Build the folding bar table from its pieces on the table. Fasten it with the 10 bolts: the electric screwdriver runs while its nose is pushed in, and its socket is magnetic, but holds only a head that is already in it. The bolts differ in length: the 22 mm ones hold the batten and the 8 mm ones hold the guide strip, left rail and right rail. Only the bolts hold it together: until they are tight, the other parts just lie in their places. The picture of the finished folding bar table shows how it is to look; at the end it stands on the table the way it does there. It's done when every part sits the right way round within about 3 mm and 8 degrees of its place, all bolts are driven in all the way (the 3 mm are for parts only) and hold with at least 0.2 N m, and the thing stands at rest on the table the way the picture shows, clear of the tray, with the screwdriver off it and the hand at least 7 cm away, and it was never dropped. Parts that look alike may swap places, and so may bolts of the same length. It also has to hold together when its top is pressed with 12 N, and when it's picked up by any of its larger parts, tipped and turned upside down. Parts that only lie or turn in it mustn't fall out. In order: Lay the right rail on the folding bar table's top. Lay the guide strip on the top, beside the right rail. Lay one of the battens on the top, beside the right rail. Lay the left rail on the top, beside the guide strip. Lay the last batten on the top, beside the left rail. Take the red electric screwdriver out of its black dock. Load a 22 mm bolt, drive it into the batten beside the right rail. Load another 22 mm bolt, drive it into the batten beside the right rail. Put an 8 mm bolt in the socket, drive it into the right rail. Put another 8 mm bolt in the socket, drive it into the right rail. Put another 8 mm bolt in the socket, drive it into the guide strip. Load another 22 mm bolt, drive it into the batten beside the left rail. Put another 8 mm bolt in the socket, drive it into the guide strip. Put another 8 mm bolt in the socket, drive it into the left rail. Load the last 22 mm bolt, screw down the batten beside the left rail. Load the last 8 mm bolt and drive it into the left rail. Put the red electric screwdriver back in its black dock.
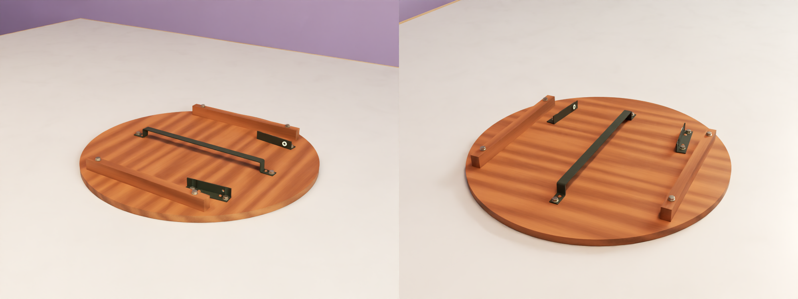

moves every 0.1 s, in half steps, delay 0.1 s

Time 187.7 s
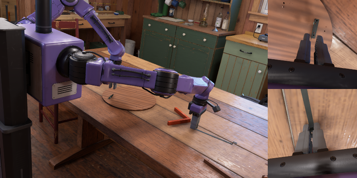C524 R593667525500600500442500419010e537590467 L489652587500600500404500528019e426542590

R498462499 L499492504493516488508
R485436508503500503500 L496484505490530476500
R464416523509500511500 L496478507487540467504
R439410538515500521500 L495474509484548462500
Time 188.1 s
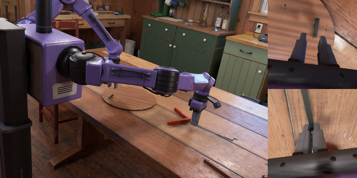C524 R591658527498600502442501419010e537586464 L488650587510599495410512542031e419540597

R418412551521500529500 L497472512485552458505
R405416562523500536500e498486487 L497472512486552456500
R395420567524500538500 L497470512489550453500e404544595
R392424571526500539500 L497470512491550452500
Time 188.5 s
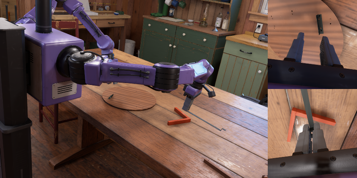C524 R576644536481597515441500419010e536583461 L488645589531593480433537564036e405543612

R392424571528500539500 L495472511494548448500
R394424569528500539500 L495472511499546448500
R396428570528500539500 L495472509501544446500
R394430569528500541500 L495472509502542444500
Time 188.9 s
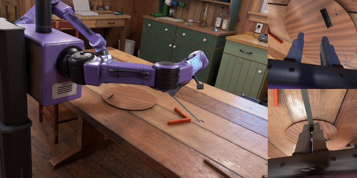C524 R558631548460587529441500419010e536582460 L487640591550580466467554578036e388556625

R392430571529500542500 L495474511504540443500
R388432571529500542500 L494474513507536442500
R388434571529500542500 L492474514510534438500
R388438571529500542500 L492472514510532436500
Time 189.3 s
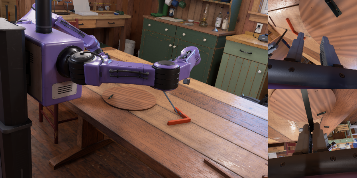C524 R539620560442569542441500419010e536582461 L486635592566561455505556583036e372575632

R387440573531500544500 L492474514512528437500
R386446575531500544500e504528516 L492474514513524435500
R386448575531500544500 L490476514515522436500
R386452575531500544500 L490476514515520434500
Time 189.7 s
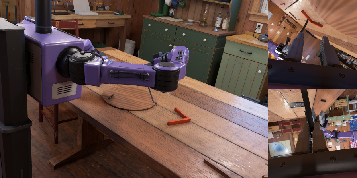C524 R520611573427544552442499419010e537585463 L485631595577538448537541583036e361593631

R387452573531502544500 L489474516518516432500
R392458571531502542500 L490476514515512434500
R400464565528502539500 L490478514513508439500
R415472555523502534500 L491482510511506449500
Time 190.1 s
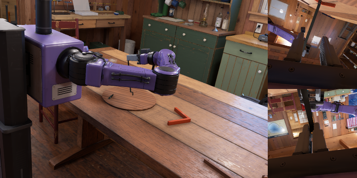C524 R501603585420516557442499419010e537591470 L483627597582513444554515583036e355605628

R436480542517502526500 L494486507509504461500
R459486526511500518500 L497490503505504474500
L500494500502502486500
L500496500
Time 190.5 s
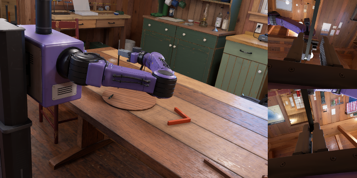C524 R493601590419502558442499419010e537596474 L482625599582501442558501582036e354610626

R499500502
hold
hold
R500500500
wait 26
L506498495500500500494
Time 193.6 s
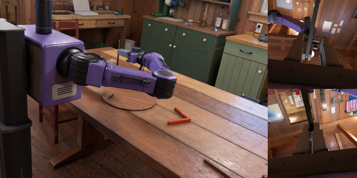C524 R492601590419501558442499419010e537596475 L482625598582500442558501582036e354610626

L519496485
L534494475499500498500
L546496465
L548498464
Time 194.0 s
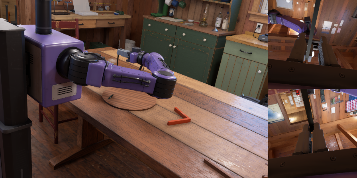C524 R492601590419501558442499419010e537596475 L486624596582499442558501582030e359612627

L543498467
L534498475500500500503
hold
L508500494500500500495
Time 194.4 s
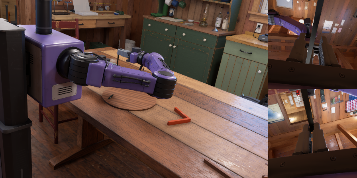C524 R493601590419501558442499419010e537596475 L493624590581499442558501581033e365614628

hold
L500500500500500500472
hold
hold
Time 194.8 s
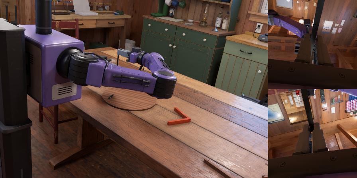C524 R492601590419501558442499419010e537596475 L493624590581499442558501581009e365614628

hold
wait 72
R503500497502500501515
R518500487502500501513
R538502471500500500513
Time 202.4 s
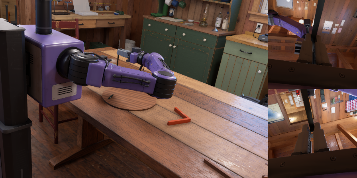C524 R493601590419501558442499419024e537596474 L493624590581499442558501581009e365614628

R557504454491502502500
R568508439482502503505 L501498498
R574512426464504508500
R575518415447506512503 L501500498502500501500
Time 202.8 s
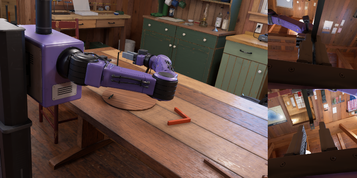C524 R504602581420504559441490420030e537594465 L493624590581499442558501581009e365614628

R572524409433508514500 L504504499512502503500
R569528406427510514503 L511508499524502505500
R570526404425512516500 L517514499539504509500
R570526402425516516500 L523522500550506513500
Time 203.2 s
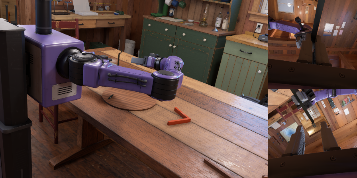C524 R516606565422521559439455435036e534588452 L495625590581507441559493580009e368610629

R570528402425520514500 L525524501558508515500
R568532401425522514500 L524526503562510516500
R570532402426524512500 L524526505562512516500
R570530402428528512500 L526528505561514518500
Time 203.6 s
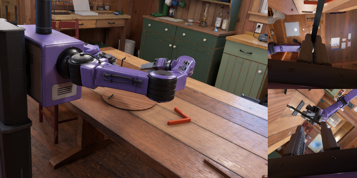C524 R528611548427540555437429469036e531585443 L499630590575534444565472570009e376596633

R570528402430532511500 L526530505559518519500
R568528401430536511500 L524530505559520519500
R569530399431538509500 L522530504559522519500e575428486
R570532402433540508500e483508472 L522530504556524521500
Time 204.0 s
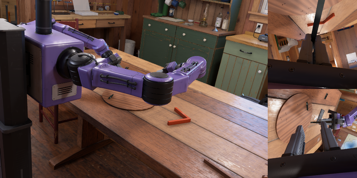C524 R540615531434556550441420512036e527585436 L503635590564560452576458549009e388582632

R572536402436544506500 L521530506554528522500
R574540403436546504500 L521530506552530523500
R577540401439548503500 L521528506552532523500
R577540401441550504500 L520530504549534525500
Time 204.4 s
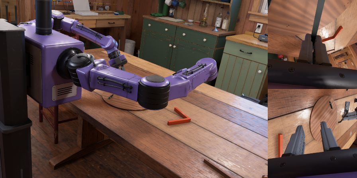C524 R552622514444571542453431555036e524587432 L507640591547581464588458522009e401574628

R575540401443554502500 L517532505547536526500
R575540401444556500500 L517534505544538529500
R575542401447558497500 L517532505541540531500
R577542400449560496500 L517532507539540532500
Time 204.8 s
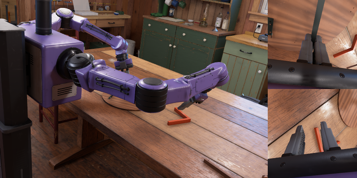C524 R565628498456583534477453585036e522588429 L510646592526594479595472491009e416571620

R574544397452562494500 L517532505537540532500
R572544396454564493500 L517532505535538531500
R570546395457566490500 L515544504528532527500
R569546397460566488500 L512556503519524520500
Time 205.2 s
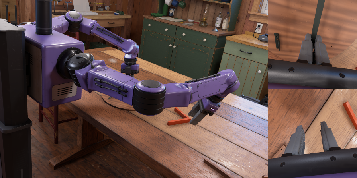C524 R577636480469592524510478597036e521589427 L513652593505600495594494466009e431574608

R571544398462568487500 L506558502
R571544398465568486500 L501550502505506504500
R574544397466570482500 L499532502
R573544398468570480500
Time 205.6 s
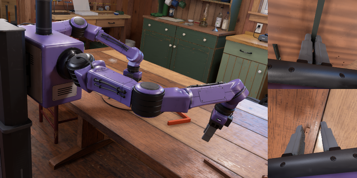C524 R589644463484598513547496588036e520590426 L514661593500600500592500460009e435579604

R570542404473564480500 L498504499
R562536416478558481500
R548528435482546484500
R537518452487534488500
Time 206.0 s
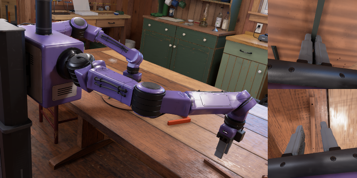C524 R600651449496600503575501567036e521590427 L514661593500600500592500460009e435579605

R522510473492520491500
hold
L500500500
hold
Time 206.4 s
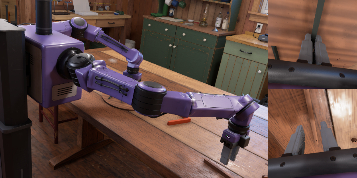C524 R603652445500600500580500560036e521590428 L514661593500600500592500460009e435579605

hold
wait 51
L498504499
L499508498
L499510498
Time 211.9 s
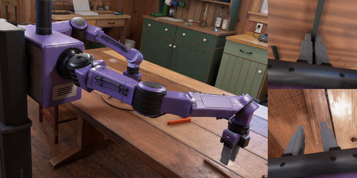C524 R603652445500600500580500560036e521590428 L514662593500600500592500460009e435579605

L499510498
L500508500
L499508502
hold
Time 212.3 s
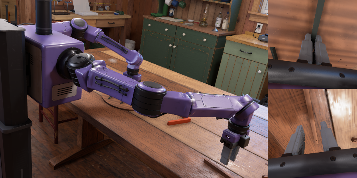C524 R603652445500600500580500560036e521590428 L514663593500600500592500460009e435580604

R500500500 L500504500500500500500
hold
hold
L500502500
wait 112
R500504500500500500496 L500500500500500500514
R499520502 L498484499
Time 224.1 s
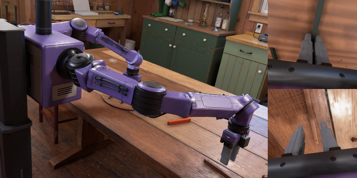C524 R603652445500600500580500560034e521590428 L514664593500600500592500460009e435580604

R496540505500500500495 L498464501
R497556503 L498444501
R498560501 L498438501
R499554498 L499444502
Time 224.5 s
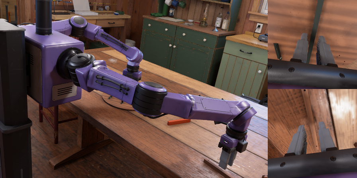C524 R603660446500600500580500560029e522590429 L513656593500600500592500460023e434575605

R500544500 L500456500
R500526500 L501474498
L500486500
R500504500
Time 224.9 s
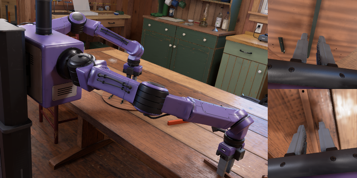C524 R603666446500600500580500560029e523591430 L514650593500600500592500460023e433572605

R500500500
hold
hold
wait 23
R500500500500500500471
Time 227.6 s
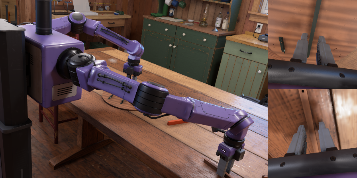C524 R603666446500600500580500560029e523591430 L514650593500600500592500460023e433572605

hold
hold
hold
hold
hold
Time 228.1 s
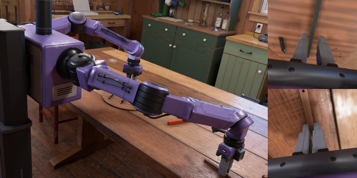C524 R603666445500600500580500560010e523591430 L514650593500600500592500460023e433572605

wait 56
R500498500 L500500500498500499516
R499480502 L489496501495490496500
R499458504500498500500 L477490502490480493522
R486440521502492501500 L459482505484464489500e441474554
R469434541505484504500 L444474507477452485514
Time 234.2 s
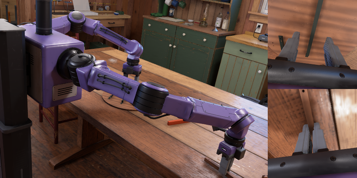C524 R603662446500600500580500560010e522590428 L512649593502600496594496467057e429570609

R451440569509472505500 L433472508472444483500
R439450588510464507500 L427474508467442484500
R431460601512458510500 L427478508465442486500
R426466605514456510500 L427480508462442489500
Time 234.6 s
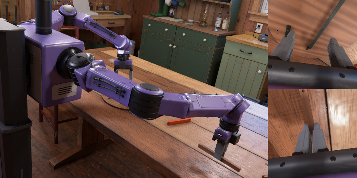C524 R595653458497600505569498572010e518591424 L500645595516597483599484500071e411564621

R423468609514456510500 L427484508459442490500
R423470607516456509500 L425486507459442492500
R423470607517456507500 L425492507456444495500
R423474607517456507500 L426494505455446497500
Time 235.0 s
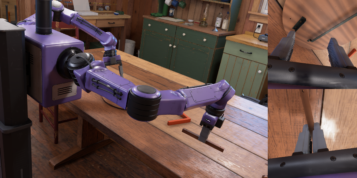C524 R582647475491599511548495588010e517592423 L488642596530590469591482537071e391564628

R423476609519456508500 L430500505454452499500e389538522
R424476609519456506500 L438502507458458500500
R424474609519456506500 L450502506466468501500
R423474609520456504500 L463502504475476501500
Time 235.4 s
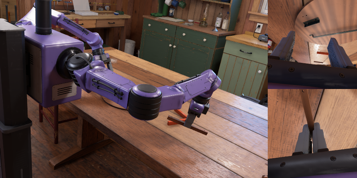C524 R569643494484597518524487596010e519591425 L476642597542580457576495564071e373570631

R423478609522456504500 L479502500485486500500
R422480611522456502500 L490500499
R422480611522458502500 L496500499
R422480611523458500500
